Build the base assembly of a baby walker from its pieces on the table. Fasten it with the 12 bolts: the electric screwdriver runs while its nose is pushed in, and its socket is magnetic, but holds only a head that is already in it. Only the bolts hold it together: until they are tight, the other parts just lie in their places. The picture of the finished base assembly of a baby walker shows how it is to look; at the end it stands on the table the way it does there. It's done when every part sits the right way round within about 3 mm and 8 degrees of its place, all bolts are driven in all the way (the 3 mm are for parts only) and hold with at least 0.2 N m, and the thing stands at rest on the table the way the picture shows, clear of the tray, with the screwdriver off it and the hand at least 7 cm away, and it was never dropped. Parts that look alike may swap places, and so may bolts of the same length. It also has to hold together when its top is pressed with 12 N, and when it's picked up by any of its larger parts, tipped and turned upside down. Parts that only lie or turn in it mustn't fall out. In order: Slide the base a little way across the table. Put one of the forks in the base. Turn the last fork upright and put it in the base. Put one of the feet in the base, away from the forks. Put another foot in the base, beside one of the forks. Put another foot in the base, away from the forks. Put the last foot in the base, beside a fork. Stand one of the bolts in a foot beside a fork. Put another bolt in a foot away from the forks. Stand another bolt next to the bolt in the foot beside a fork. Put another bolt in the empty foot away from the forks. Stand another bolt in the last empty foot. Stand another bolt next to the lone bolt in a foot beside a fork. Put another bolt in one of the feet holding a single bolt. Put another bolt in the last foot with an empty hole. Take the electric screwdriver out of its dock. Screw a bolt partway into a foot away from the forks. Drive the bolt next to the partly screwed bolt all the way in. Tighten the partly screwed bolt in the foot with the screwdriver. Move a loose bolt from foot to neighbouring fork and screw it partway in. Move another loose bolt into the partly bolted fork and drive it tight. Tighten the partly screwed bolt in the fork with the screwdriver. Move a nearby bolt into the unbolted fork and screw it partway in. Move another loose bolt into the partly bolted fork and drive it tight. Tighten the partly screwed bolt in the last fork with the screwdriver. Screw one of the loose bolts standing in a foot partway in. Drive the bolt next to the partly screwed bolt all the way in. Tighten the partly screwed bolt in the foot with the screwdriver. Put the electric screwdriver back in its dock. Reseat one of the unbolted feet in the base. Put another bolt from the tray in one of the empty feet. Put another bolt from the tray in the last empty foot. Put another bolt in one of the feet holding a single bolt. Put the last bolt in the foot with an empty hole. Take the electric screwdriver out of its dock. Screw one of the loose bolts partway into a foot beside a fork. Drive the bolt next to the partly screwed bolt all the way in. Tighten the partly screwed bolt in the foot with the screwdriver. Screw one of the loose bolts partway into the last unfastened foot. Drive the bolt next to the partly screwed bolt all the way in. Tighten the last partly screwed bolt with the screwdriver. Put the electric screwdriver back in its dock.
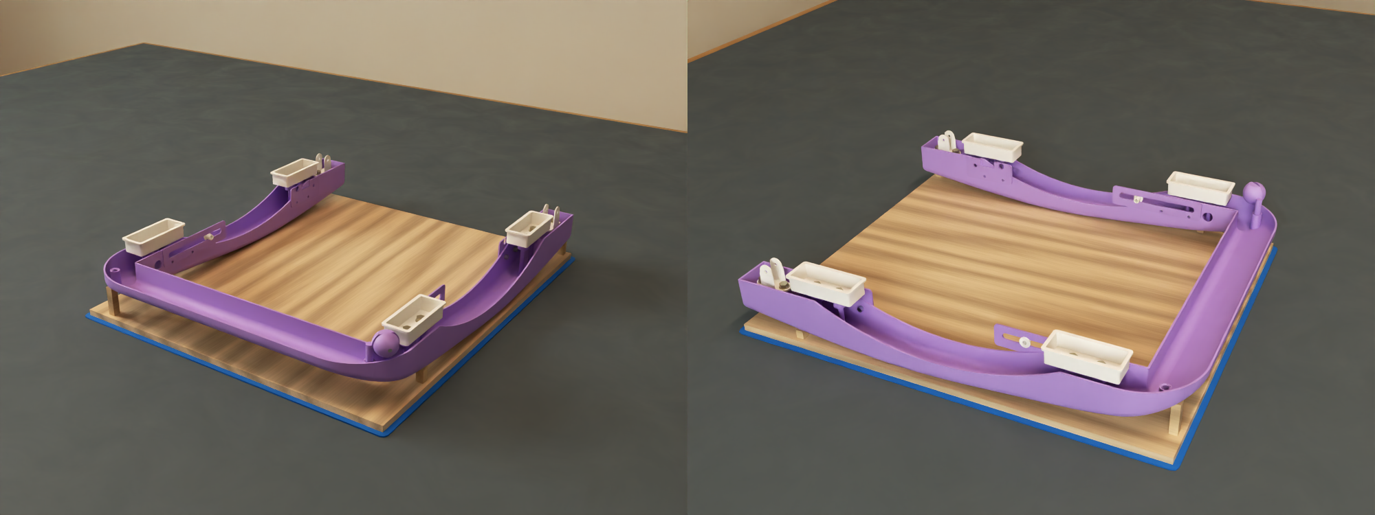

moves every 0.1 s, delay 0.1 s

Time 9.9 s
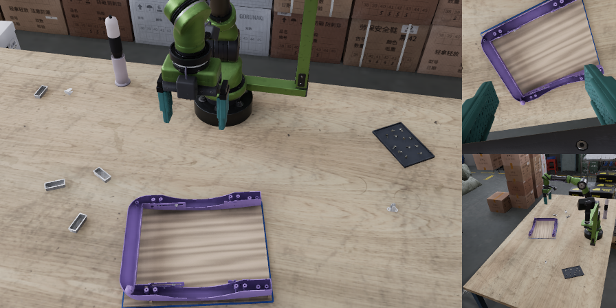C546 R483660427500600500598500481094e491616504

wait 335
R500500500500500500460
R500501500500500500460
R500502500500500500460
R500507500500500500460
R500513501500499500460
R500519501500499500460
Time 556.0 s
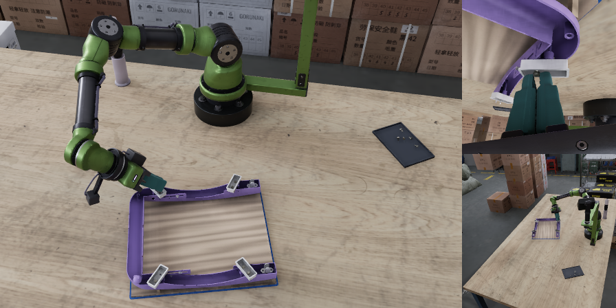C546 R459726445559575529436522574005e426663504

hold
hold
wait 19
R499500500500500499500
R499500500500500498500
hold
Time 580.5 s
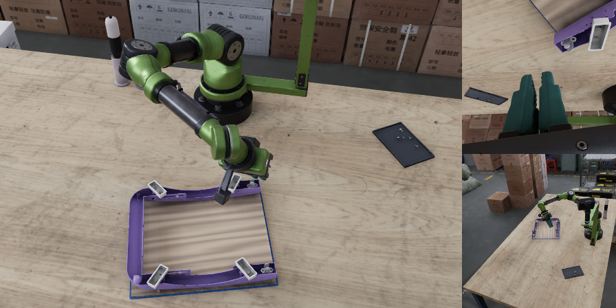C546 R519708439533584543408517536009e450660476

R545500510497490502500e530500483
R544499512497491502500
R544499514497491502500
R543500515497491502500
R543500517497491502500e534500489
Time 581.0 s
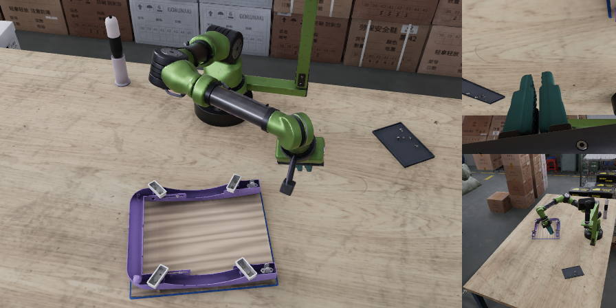C546 R544708445521587544403514518009e467658467

R543500519497490502500
R542500521497490501500
R541499522497491501500
R540499523497491501500
R539500525497491502500e538501499
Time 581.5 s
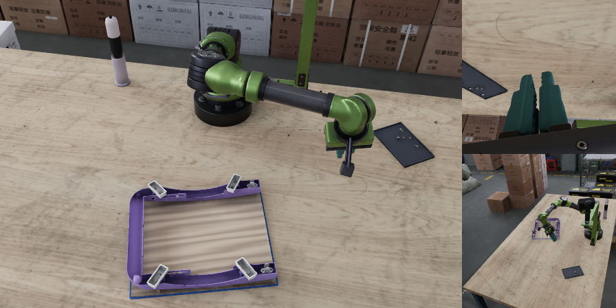C546 R567708456510590542401511499009e487657462

R538501527497491502500
R537501528497491501500
R536500530496491501500
R535501532496490501500
R534503533497490500500e537503509
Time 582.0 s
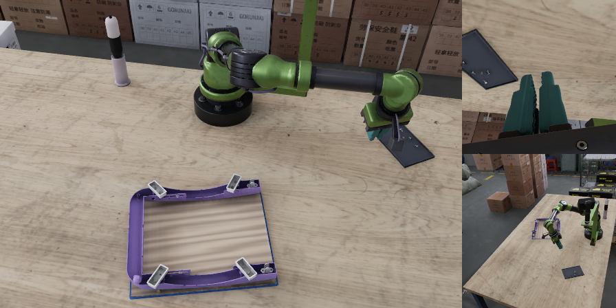C546 R587709472499593537402507481009e508656464

R532506533497491500500
R531511534497491501500
R530517536496491501500
R528523537496491500500e534513513
R525528538497491500500
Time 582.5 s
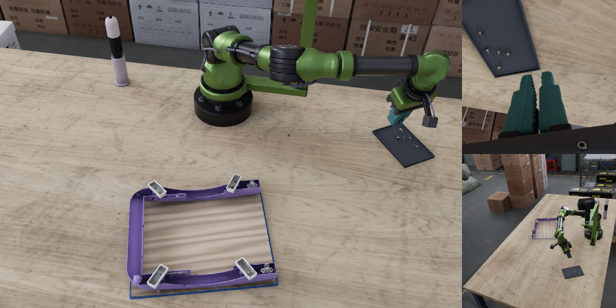C546 R604715490491595530407503463009e529658471

R523530537497491500500
R521531535497492500500
R516528529497494500500
R511525522498496500500
R507520513499497499500e510514504
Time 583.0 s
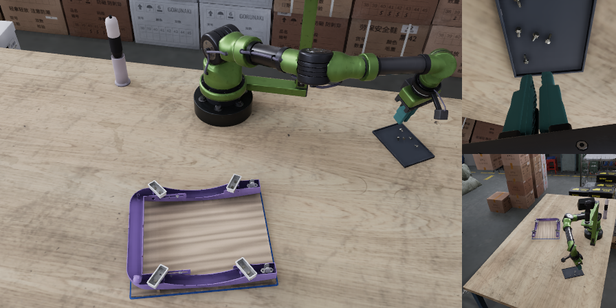C546 R615730508487596523413500450009e546666479

R503515506
R501508502
R500504501500500500500
hold
hold
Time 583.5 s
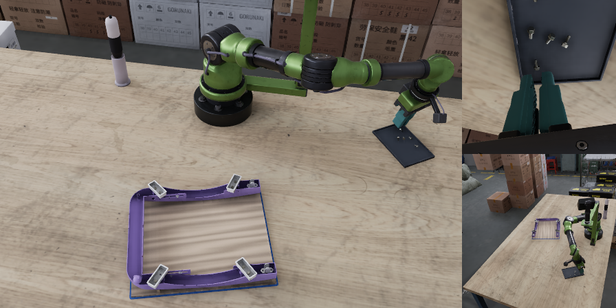C546 R616736511487597523414500449009e549670481

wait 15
R500501500500502500500
R500502500500504500500
R501505500499505501500
R501507500499506501500
R500506500
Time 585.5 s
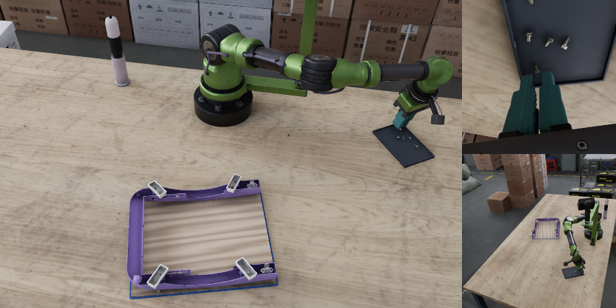C546 R616738511487597523411499454009e549671480

R500504500
hold
R500500499500501500497
R500500499
R500500500500500500500
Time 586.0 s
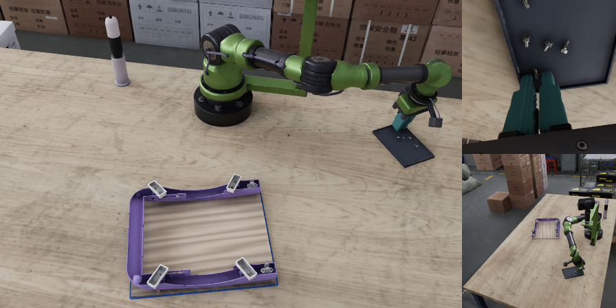C546 R616739511488597523410499457009e549672480

R500500501500500500507
R500500500500500500507
hold
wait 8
Re504466517
hold
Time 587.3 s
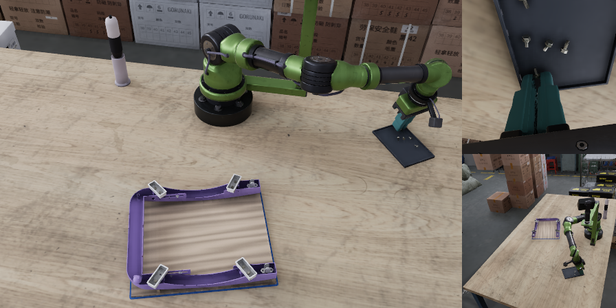C546 R616739511488597523410499456006e549672480

hold
hold
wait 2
R500499501
R500495502
R498492504500502500500
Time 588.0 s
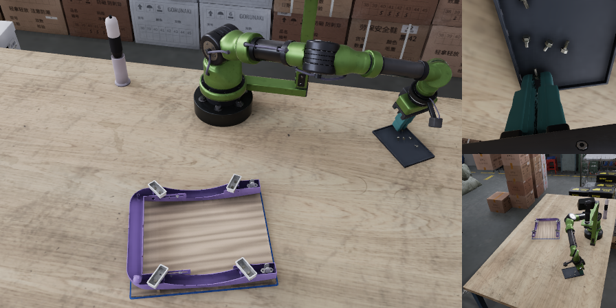C546 R616739511488597523410499457006e549663484

R496492510500505499500
R494494514500506499500
R495498512500505500500
R497502508500503500500
hold
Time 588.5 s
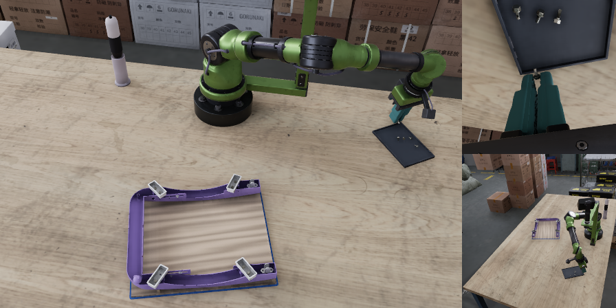C546 R614736516490597523407500463006e547660484

R500501501
hold
hold
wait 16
R500501500500501500500
R499503499499502499500
